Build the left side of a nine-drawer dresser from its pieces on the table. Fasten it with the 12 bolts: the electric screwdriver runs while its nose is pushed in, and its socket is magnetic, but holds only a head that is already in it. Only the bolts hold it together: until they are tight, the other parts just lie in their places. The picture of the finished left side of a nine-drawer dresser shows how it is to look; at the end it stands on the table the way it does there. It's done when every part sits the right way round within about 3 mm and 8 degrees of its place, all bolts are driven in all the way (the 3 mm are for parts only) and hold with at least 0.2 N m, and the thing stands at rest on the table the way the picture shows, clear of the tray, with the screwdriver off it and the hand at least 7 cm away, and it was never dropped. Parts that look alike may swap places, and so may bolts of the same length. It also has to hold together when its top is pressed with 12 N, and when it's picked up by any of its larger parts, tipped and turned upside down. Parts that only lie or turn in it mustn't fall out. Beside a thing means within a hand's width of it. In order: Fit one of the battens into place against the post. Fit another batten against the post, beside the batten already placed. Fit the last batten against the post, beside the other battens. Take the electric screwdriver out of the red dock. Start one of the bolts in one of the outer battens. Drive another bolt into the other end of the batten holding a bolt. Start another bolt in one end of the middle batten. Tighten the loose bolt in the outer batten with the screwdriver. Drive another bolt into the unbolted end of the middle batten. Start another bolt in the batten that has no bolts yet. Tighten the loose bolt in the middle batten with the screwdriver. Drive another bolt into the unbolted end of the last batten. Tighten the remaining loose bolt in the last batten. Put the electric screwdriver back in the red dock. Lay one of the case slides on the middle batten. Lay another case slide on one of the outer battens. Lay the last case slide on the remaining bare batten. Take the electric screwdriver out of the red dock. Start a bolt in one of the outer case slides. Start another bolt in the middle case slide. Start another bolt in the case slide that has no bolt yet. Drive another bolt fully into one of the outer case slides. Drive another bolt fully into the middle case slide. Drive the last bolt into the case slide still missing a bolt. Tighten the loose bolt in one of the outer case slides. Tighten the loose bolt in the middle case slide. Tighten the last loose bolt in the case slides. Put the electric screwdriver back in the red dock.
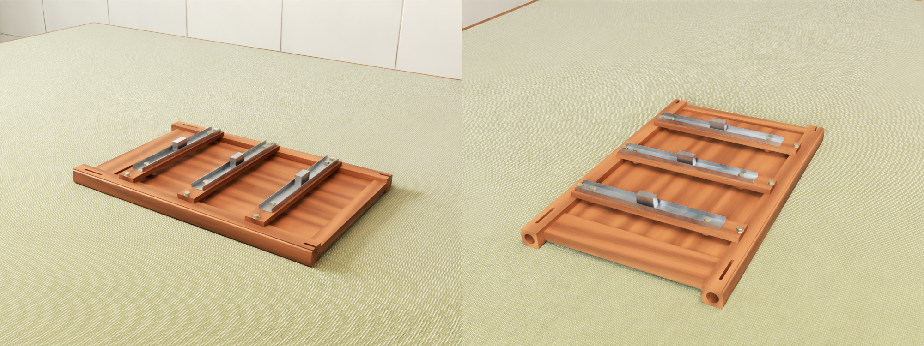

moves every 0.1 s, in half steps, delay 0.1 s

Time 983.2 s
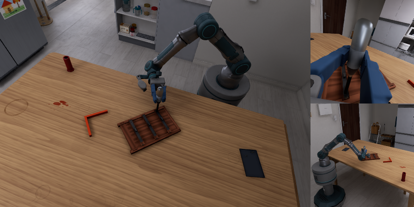C552 R516684395510502401401501490029e576615471

hold
hold
hold
hold
hold
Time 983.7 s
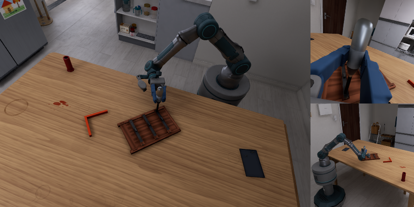C552 R516684395510502401401501490029e576615471

hold
hold
hold
hold
hold
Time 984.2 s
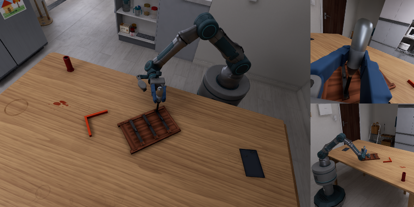C552 R516684395510502401401501490029e576615471

hold
hold
hold
hold
hold
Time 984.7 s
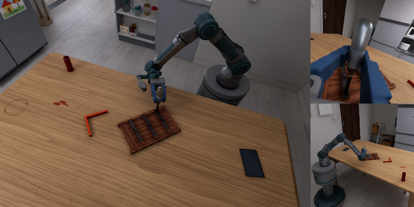C552 R516684395510502401401501490029e576615471

hold
hold
hold
hold
hold
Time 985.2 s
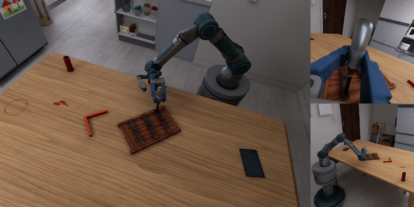C552 R516684395510502401401501490029e576615471

hold
hold
hold
hold
hold
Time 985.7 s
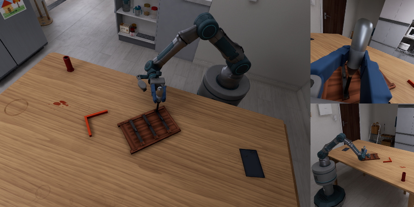C552 R516684395510502401401501490029e576615471

hold
hold
hold
hold
hold
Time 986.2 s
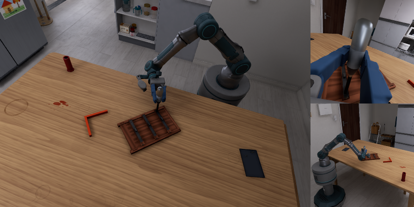C552 R516684395510502401401501490029e576615471

hold
hold
hold
hold
hold
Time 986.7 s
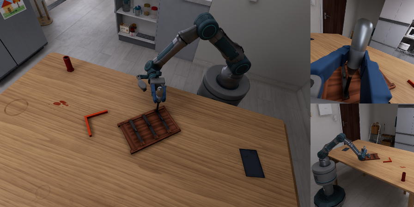C552 R516684395510502401401501490029e576615471

hold
hold
hold
R504500500
R504500496504500500500
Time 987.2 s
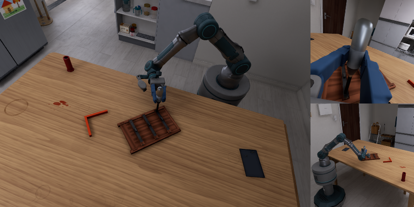C552 R516684395510502401401501490029e576615471

R505500490508500501500
R506502482516500501500
R507506472524500502500
R507510467532500503500
R508512463534502503500
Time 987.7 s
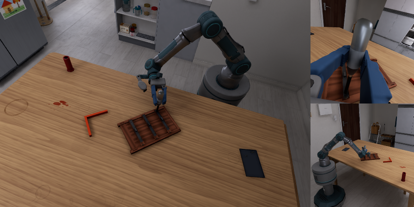C552 R517685390511518402401501489029e579611469

R506516460536502504500
R508516461536500505500
R507510465530500505500
R509496471522500504500
R515480475514498501500
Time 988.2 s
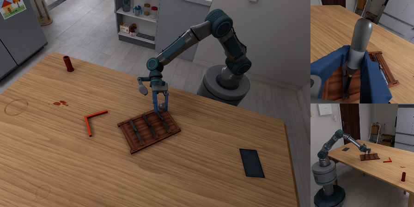C552 R518690380509548413401500489029e587605463

R531470477510494501500
R554478470508488501500
R577486461510480501500
R596498456510476501500
R602504457512474502500
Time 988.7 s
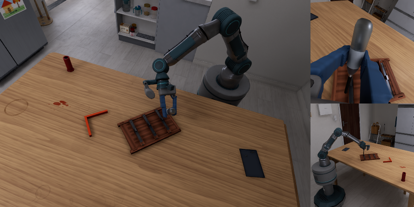C552 R532686371518557420402500478029e594601458

R602510461512474501500
R602510463512474501500
R603508465511474504500
R605508468511474504500
R604508468511474505500
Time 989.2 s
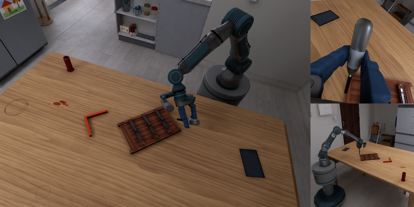C552 R559689360533566433410501456029e603597451

R604510468512474504500
R604512468511474504500
R605512470510476506500
R604512471509476509500
R605510473509474507500
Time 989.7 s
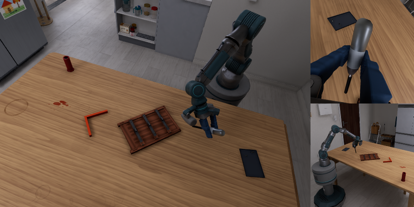C552 R587694351543574449423502437029e613595444

R606510472509474508500
R605508473509476508500
R602510477508476509500
R601512478508474509500
R603514482507474509500
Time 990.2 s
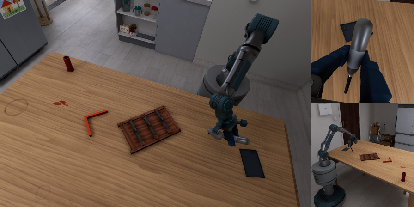C552 R615698344547582467440502420029e624594436

R604514484505474511500
R606514487505474511500
R606516487504474511500
R605516486505474513500
R603514486504474514500
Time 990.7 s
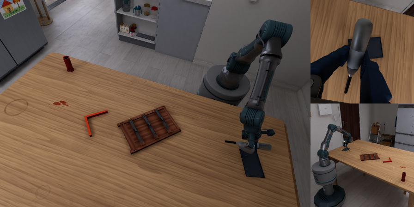C552 R644703339543589483461501408029e637595429

R603512490503474512500
R601512493502472512500
R600512495501472512500
R593514496501474512500
R572522496500480510500
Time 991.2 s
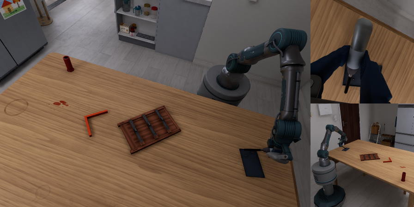C552 R672708336534594495486500401029e651598422

R548526496501486506500
R522522498500492502500
R502514500
R496506502
hold
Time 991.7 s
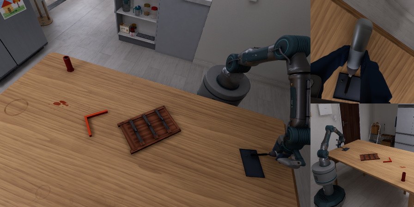C552 R680714335530595498495500400029e657602417

hold
hold
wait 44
R492498502500500502500
R486500503500500504500
R484506503
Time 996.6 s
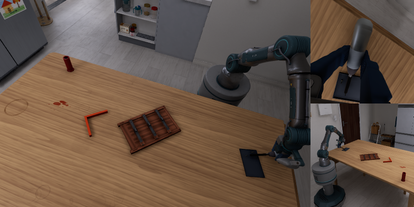C552 R680715335529596498495500400029e657602417

R488508501
R490506500
R492500502500502502500
R494498504
R496498502500500500500
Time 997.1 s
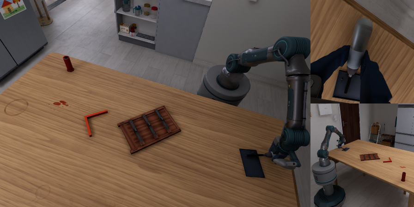C552 R677717335528596498494500400029e656603416

R494498502
R492498500
R490496501
R488496501
R486496503
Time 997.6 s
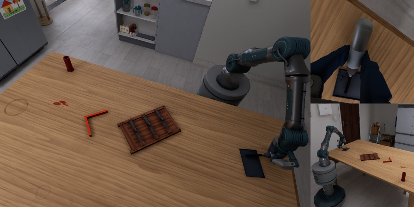C552 R675718335528596498494500400029e655604416

R488496503
R494496500
hold
R498496500
R498496500
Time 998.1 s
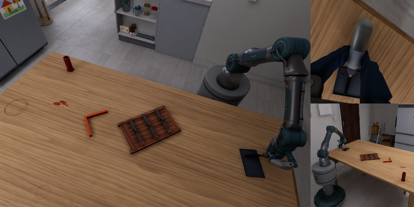C552 R674718335528596498494500400029e655604416

hold
R498496502
R496496502
hold
R496496502
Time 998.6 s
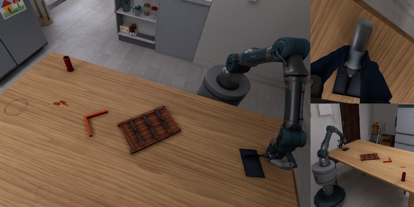C552 R673718334527596498494500400029e654604416

hold
hold
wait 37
R498492502
R500488502
R502472504
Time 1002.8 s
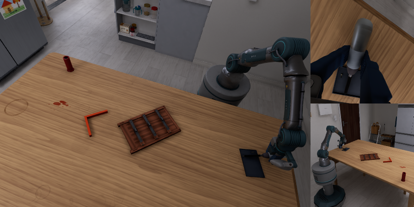C552 R673718334528596498494500400029e654604416

R502452504500502498500
R488438503502506496500
R466438500503510492500
R440448501503516486500
R416460504502522482500
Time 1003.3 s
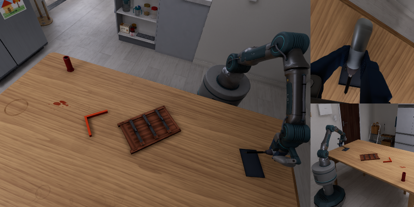C552 R670706334531595498490501400029e652600420

R400468507503524477500
R394470507502524477500
R393472508500524480500
R394472508499524480500
R394472511498524480500
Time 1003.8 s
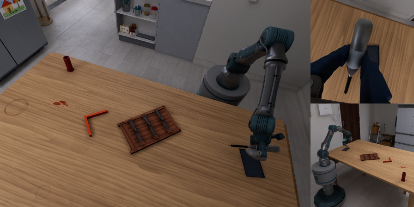C552 R644698335548587491469507405029e637599424

R392474515497524480500
R393476520494524481500
R394476520493524481500
R395476521493522483500
R398476520492522484500
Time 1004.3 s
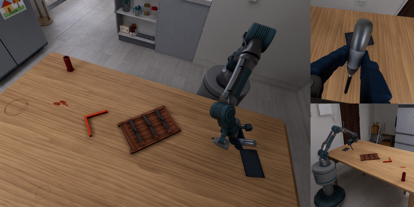C552 R615692339560576475450510414029e620600429

R399478522489522483500
R398478523488524484500
R398478525488524484500
R400476529488522487500
R400476532486524488500
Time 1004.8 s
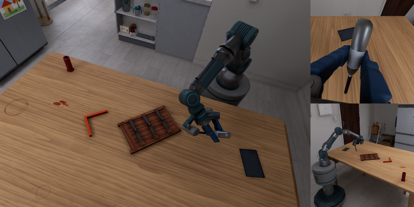C552 R586686345563562454435512425029e605604435

R400478532484524488500
R400480532484524488500
R400482536483524489500
R400482539483524490500
R400480542481524492500
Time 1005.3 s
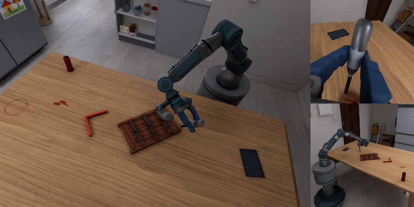C552 R558681353557547433421510440029e592608444

R401482545481526493500
R402484549479526493500
R402484550478526494500
R400484550478528495500
R400484553478528496500
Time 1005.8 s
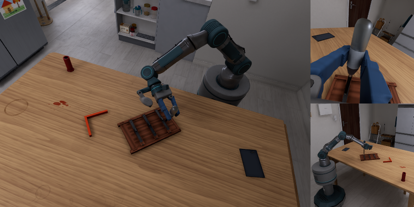C552 R530678366542529414410507458029e581614454

R401484558477528499500
R409488557479528500500
R419494555479528501500
R436504544482524500500
R456514533488518500500
